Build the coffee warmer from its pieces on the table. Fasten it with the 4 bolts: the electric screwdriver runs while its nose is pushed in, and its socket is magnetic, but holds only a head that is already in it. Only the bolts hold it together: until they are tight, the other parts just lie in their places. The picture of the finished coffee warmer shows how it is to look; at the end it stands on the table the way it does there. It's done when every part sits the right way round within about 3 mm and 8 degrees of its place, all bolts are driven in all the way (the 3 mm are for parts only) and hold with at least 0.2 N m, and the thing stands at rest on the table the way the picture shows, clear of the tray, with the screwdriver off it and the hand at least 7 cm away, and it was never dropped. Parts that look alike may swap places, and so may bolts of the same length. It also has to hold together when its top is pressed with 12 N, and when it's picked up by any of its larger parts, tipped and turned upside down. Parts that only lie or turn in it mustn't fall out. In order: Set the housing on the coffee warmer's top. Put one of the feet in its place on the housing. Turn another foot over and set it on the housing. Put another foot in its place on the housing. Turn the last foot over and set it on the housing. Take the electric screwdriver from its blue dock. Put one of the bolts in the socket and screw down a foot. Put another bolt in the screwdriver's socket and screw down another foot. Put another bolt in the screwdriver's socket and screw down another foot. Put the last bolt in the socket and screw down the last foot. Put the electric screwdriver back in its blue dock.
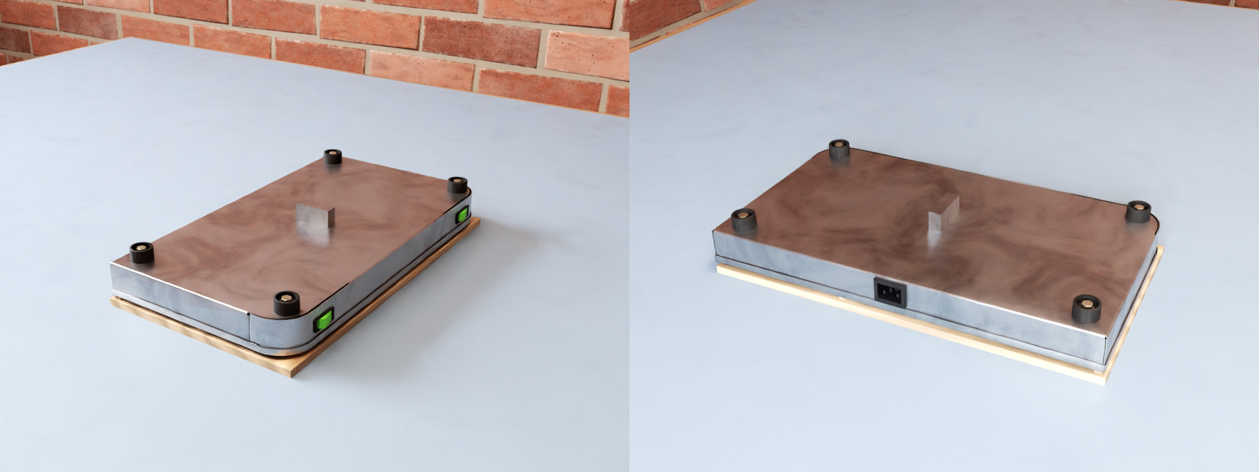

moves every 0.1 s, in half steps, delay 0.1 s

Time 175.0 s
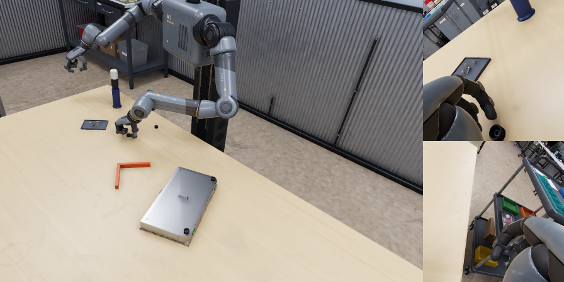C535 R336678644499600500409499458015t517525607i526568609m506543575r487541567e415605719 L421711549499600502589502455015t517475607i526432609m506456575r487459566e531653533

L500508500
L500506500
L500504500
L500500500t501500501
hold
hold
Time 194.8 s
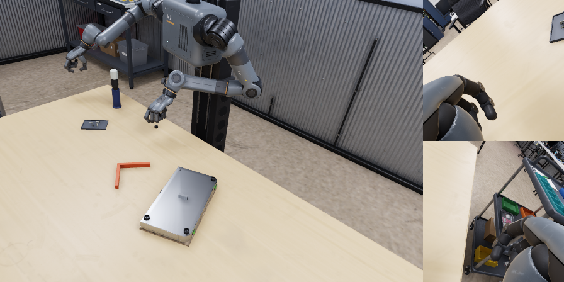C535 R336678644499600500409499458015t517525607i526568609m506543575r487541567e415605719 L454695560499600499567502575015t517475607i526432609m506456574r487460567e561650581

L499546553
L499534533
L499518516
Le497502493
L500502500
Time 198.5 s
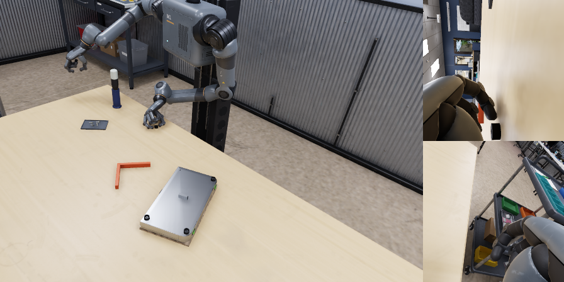C535 R336678644499600500409499458015t517525607i526568609m506543575r487541567e415605719 L453710570542564436572520566015t516475607i526432609m506456574r487460567e532659591

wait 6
L501500498t501501501
Lt501499501i500501500
L501500498t500495500i499505500
hold
Li500505500
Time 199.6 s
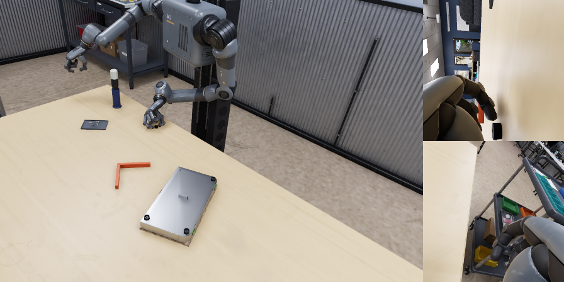C535 R336678644499600500409499458015t517525607i526568609m506543575r487541567e415605719 L453710570542564436572519566013t517474608i526434609m506456574r487460567e533659591

Lt500498500i500503500
hold
hold
L500498500507500505500t500501499i500502499
L501496498515500510500t501498498i500504498m500500498r500500497
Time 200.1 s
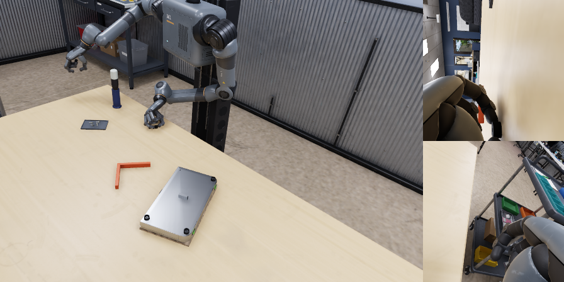C535 R336678644499600500409499458015t517525607i526568609m506543575r487541567e415605719 L453710569542564436572519566007t517470608i525438609m506456574r487460567e533659591

L501496498521500515500t501496498i500505497m500500497
L502494497526500518500i500504498m500500497r500500497
L502494497529500521500t500495499i499505499m500500497r500500497
L502496497531500522500m500500497r500500497
L501498498532500520500t501495499m500500497r500500497
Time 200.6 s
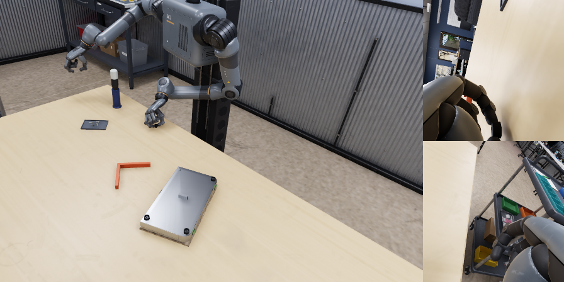C535 R336678644499600500409499458015t517525607i526568609m506543575r487541567e415605719 L453709570533579449570516570006t517470607i525440608m506456571r487460563e541657590

L501498498531500519500i499505498m500500497r500500497
L501500498529500521500m500500497
L503502500529500521500t501497499i500503499m500500497r500499498
L501500498529500521500t501498499
L501500498531500522500i500502499m500500501r500499500
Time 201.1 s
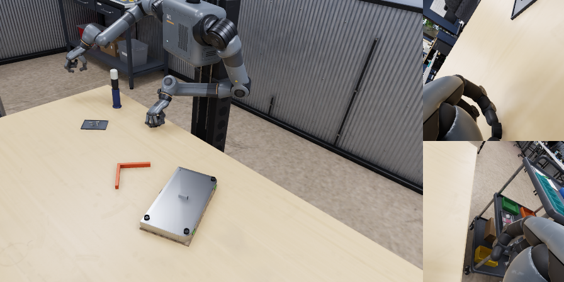C535 R336678644499600500409499458015t517525607i526568609m506543575r487541567e415605719 L452710570514596477567508573005t517470607i525441609m506456566r487459559e551654588

L501500498531500522500m500500502r500500502
L502502497529500521500t501499500m500500504r500500503
L502502497529500521500i500501500r500501504
L501502498531500522500t500499500m500500503
L501500498531500522500m500500503r500500502
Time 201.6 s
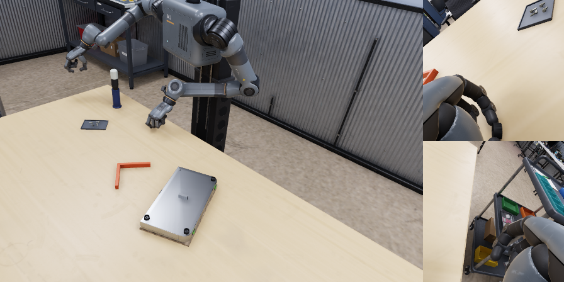C535 R336678644499600500409499458015t517525607i526568609m506543575r487541567e415605719 L452710571495600505567500575006t517471608i525440609m506456569r487459561e560650584

L501502498529500521500r500500502e529484469
L503504500529500521500
L501506498529500521500m500500501
L501506498526500516500r500500501
L501504498519500511500
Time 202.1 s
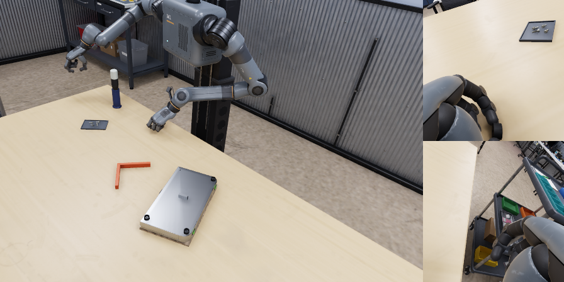C535 R336678644499600500409499458015t517525607i526568609m506543575r487541567e415605719 L451711572476592532568492573007t517471608i525440610m506456572r487459564e567645577

L500504500510500507500m500500501
L500506500505500503500t501499500
Lt500499500i500501500
Lt500501500i500499500m500500499
hold
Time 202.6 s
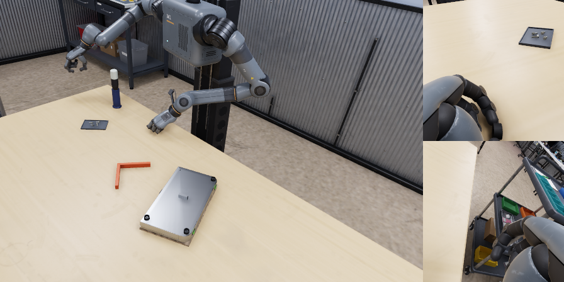C535 R336678644499600500409499458015t517525607i526568609m506543575r487541567e415605719 L451712572471586541568489572007t517471608i525440610m506456573r487459565e569644574

Lt500502500i500498500
Lt500503500i500497500
Lt500505500i500495500
Lt500503500i500494500m500500502r500500501
Lt500501500r500500502
